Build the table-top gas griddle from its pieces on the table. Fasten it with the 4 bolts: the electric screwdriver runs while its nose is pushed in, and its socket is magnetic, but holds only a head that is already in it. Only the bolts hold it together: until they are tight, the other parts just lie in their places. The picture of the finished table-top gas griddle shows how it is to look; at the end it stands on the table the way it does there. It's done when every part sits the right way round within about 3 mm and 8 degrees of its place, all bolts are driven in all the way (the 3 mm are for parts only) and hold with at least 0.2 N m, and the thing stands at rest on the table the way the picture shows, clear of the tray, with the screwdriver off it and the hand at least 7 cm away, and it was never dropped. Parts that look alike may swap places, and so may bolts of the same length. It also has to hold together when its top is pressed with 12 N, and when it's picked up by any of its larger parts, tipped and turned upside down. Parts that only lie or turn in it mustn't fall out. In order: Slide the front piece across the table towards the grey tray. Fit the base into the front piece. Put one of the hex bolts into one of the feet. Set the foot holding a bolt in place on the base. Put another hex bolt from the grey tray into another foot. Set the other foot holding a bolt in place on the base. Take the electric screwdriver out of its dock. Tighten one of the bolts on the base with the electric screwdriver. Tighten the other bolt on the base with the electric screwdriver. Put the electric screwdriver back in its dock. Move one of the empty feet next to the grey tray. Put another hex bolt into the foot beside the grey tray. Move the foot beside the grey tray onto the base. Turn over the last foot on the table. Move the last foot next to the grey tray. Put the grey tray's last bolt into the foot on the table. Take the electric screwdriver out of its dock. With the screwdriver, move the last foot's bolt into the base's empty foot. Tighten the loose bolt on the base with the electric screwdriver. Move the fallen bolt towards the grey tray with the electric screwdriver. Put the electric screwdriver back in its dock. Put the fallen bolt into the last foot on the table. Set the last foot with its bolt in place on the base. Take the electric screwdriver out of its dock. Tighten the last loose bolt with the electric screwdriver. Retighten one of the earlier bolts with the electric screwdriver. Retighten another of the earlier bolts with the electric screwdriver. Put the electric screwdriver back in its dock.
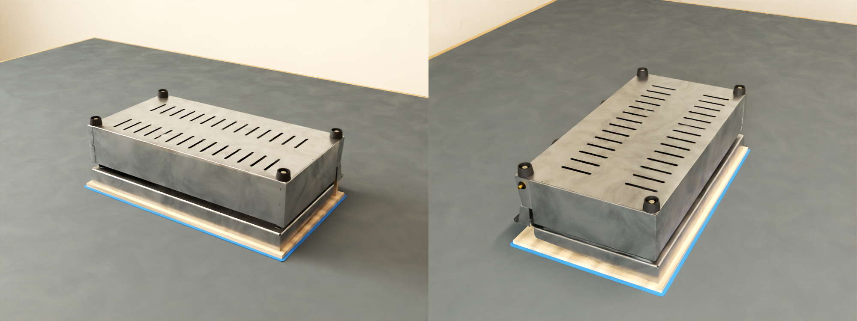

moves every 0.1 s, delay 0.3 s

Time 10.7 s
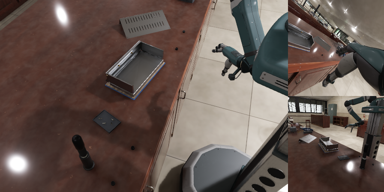C551 R587685454480588543472453584096t515488623i521606624m504606625e586589467

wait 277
B500500499
R501500501 B500500493
R504500502500502500500 B500500482
R508500505500504500500 B500500469
R512500506500505500500 B500500458
R513500506500506500500 B500500448
R513500505500506500500 B500500438
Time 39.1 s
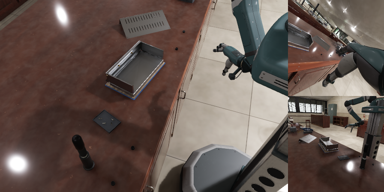C551 R592685456483588544478453585096t515488623i521606624m504606625e592589469

R513500505500505500500 B500500430
R512500503500504499500 B500500424
R510500502500504499500 B500500420
R508500501500503500500 B500500418
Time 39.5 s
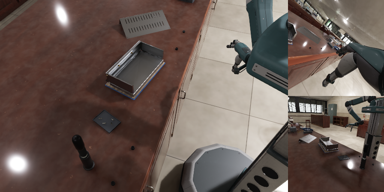C551 R608685462493588547497453588096t515488623i521606624m504606625e614588475

B500500419
R502499500500501500500 B500500420
R500499500500500500500 B501500424
R498500500500499500500 B501500428
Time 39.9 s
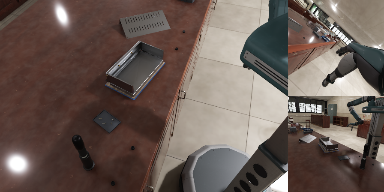C551 R634685465508588547524453585096t515488623i521606624m504606625e640588475

R495500501500498500500 B500500436
R493500501500497500500 B500500445
R490500501500496500500 B500500456
R488500503500495500500 B500500467
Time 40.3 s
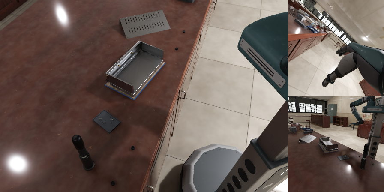C551 R649685463516588545538453579096t515488623i521606624m504606625e659588471

R487500504500495500500 B500500479
R486500504500494500500
R486500504500494500500 B508500498
R488500503500495500500 B521500501
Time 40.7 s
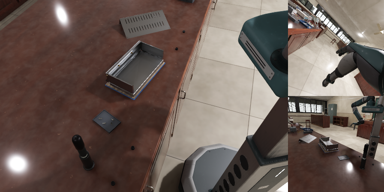C551 R654685461519588543543453577096t515488623i521606624m504606625e663588470

R492501504 B537500501
R495501505500499500500 B549500501
B557500500
R499500500500500500500 B560500500
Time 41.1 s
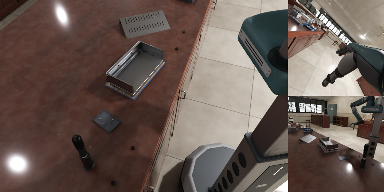C551 R648685469516588545538453580096t515488623i521606624m504606625e657589480

B560500500
B554500500
B544500500
B531500500
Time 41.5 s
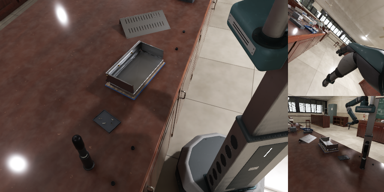C551 R644685494515588545537453580096t515488623i521606624m504606625e652589504

B515500500
B504500504
R498499499500499500500 B500500513
R493500501500497500500 B500500525
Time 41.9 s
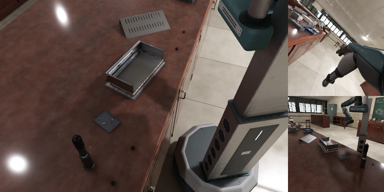C551 R641685507515588545537453580096t515488623i521606624m504606625e650589517

R488501504500495500500 B501500536
R486500504500495501500 B502500547
R487499502500495501500 B503500556
R487500501500495500500 B503500565
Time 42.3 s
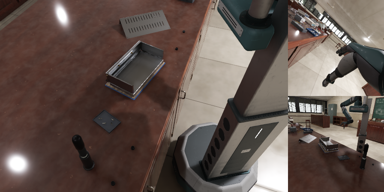C551 R636685508512588546531453582096t515488623i521606624m504606625e641589520

R488500500500495500500 B503500571
R489500500500496500500 B503500577
R492500499500497500500 B503500580
R494500499500497500500 B504500583
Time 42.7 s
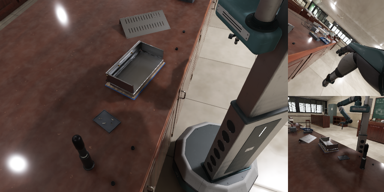C551 R613685511498588547508453588096t515488623i521606624m504606625e617589524

R495500499 B504500583
B504500582
B503500579
R502500500 B503500575
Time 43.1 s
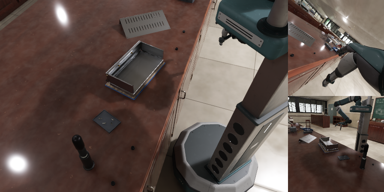C551 R590685507485588545484453587096t515488623i521606624m504606625e591589521

R504500501500502500500 B503500569
R505500503 B503500562
R506500505500503500500 B502500553
R508500506500504500500 B502500542
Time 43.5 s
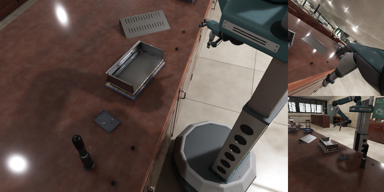C551 R573685500476588541466453581096t515488623i521606624m504606625e571589514

R510499506500505500500 B502500532
R511499507500505500500 B501500521
R511500508500506500500
R512500508500506500500
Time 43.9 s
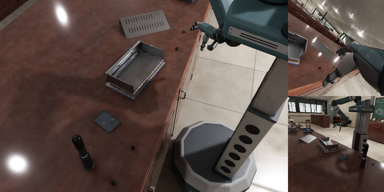C551 R566685496473588539460453579096t515488623i521606624m504606625e564589510

R510500507501505500500
R506500504
R503500502
R502500501500501500500
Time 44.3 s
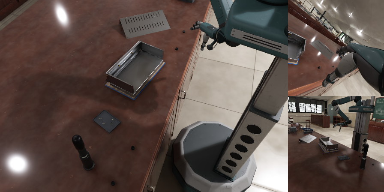C551 R569685498475588540464453581096t515488623i521606624m504606625e568589512

hold
hold
hold
hold
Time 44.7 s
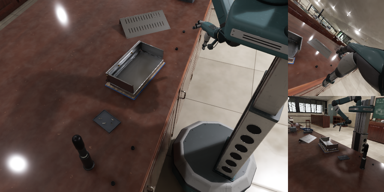C551 R571685499476588542466452581096t515488623i521606624m504606625e569589512

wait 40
Rt500508502i498492502m500493500
Rt502532498i495474505m500467494
Rt505550479i496455503m501445473
Rt505544458i498456499m502451457
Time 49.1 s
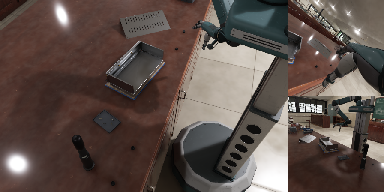C551 R571685499476588542466452581096t515490624i521603625m504604625e569589512

Ri500472497m502474462
Rt501505477
Ri501493498m500498493
Rt500500496m500499494
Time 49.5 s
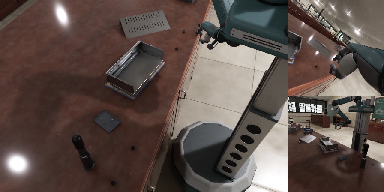C551 R571685499476588542466452581000t520544590i516554626m506545585e569589512

hold
Rm500500497
Ri500501500
hold
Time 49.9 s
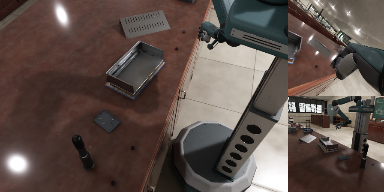C551 R571685499476588542466452581000t521544581i517547624m506543576e569589512

hold
Ri500502501
Ri500502501
hold
Ri499501500
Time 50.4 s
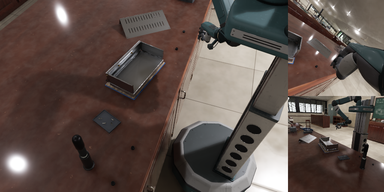C551 R571685499476588542466452581000t521544581i518546624m506543574e569589512

hold
hold
hold
hold
Ri500502501
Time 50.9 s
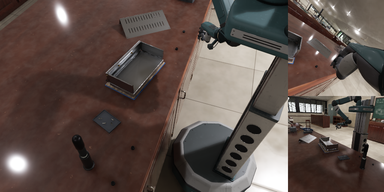C551 R571685499476588542466452581000t521544580i518546624m506543574e569589512

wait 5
R496498501500499500500
R488493503500496500500
R477486506500493499500
R466478509500490499500
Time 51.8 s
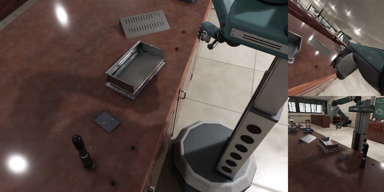C551 R570685500476588541466452581000t521544580i518547624m506543574e569589512

R459474511500489499500
R455472513500489499500
R453472513500489499500
R453473512499490499500
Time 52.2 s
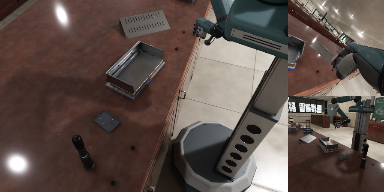C551 R560678502473588539457453577000t521544580i518547624m506543574e559574509

R453473511499490499500
R453474511500491499500
R454475511500492499500
R454475511500493499500
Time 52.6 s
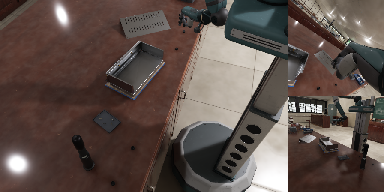C551 R541667508469589534445454570000t521544580i518547624m506543574e551551500

R454474511500493499500
R453473511500493499500
R455473510500494499500
R458474510500495499500
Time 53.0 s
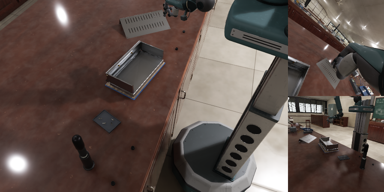C551 R522657512467589530437455563000t521544580i518547624m506543574e549534490

R463478509500496499500
R472483507500497499500
R482489504
R492495502500499500500
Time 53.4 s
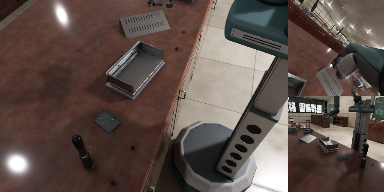C551 R504646517466590528431456558000t521544580i518547624m506543574e550523483

hold
hold
hold
hold
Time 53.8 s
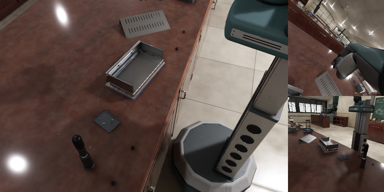C551 R497642518466590527429457556000t521544580i518547624m506543574e551521481

R500502500
R500506500
R500511500e501511499
R500517500e502517498
R501521500e503522498
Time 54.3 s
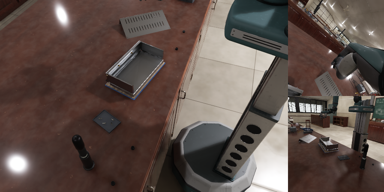C551 R497643518466590527429457556000t521544580i518547624m506543574e550522481

R501524500e502525499
R500528500e501529499
R500532500e501532499
R500535500e502536498
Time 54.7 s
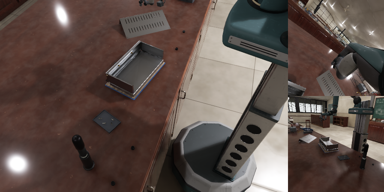C551 R497653518466590527429457556000t521544580i518547624m506543574e550530481

R500538500e504539497
R500538500e506541495
R500539500e509542493
R500539500e511542491
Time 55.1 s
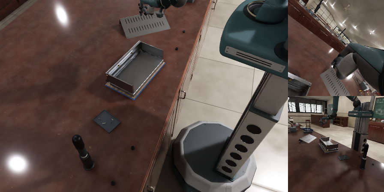C551 R497666518466590527429457556000t521544580i518547624m506543574e548544483

R500538500e514541489
R500535500e517540487
R500532500e519537485
R500530500e520535484
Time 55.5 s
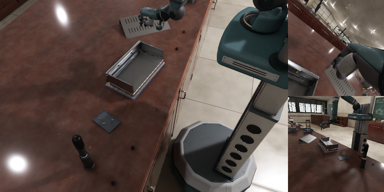C551 R497682518466590527429457556000t521544580i518547624m506543574e546559484

R500526500e521532483
R500522500e522527483
R500517500e522522483
R500511501e522517483
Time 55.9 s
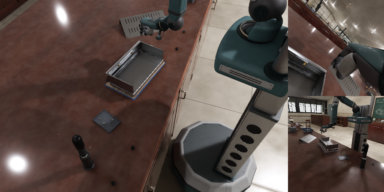C551 R497695518466590527429457556000t521544580i518547624m506543574e545572485

R500506500e520511484
Re518507486
Re515505488
Re511503492
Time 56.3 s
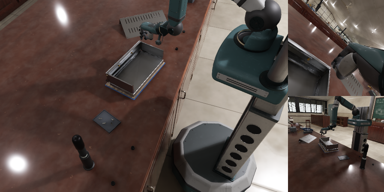C551 R497700518466590527429457556000t521544580i518547624m506543574e547577484

hold
hold
hold
hold
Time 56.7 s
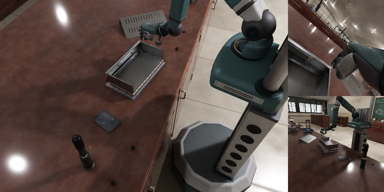C551 R497700518466590527429457556000t521544580i518547624m506543574e551578481

hold
hold
hold
hold
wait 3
